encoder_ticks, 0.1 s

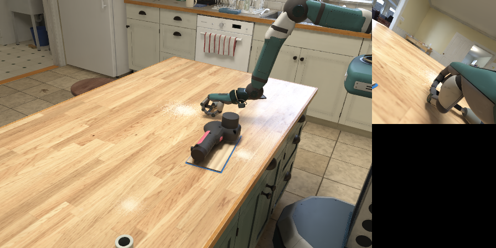R joints -20 73 95 -52 13, 655 239 13, 39 28 -88, 89 14 44, 0, tips 18 39 107, 19 52 107, 6 45 62. Torso joints 698. Base. Camera 78 1395 653, 45 -76 -47, -85 -52 4
1822,2882,3129,1452,2192,0,18,39,107,19,52,107,6,45,62,698,0,0,2048

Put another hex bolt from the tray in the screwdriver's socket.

1823,2888,3131,1432,2192,0,18,42,105,20,47,104,6,45,62,698,0,0,2048
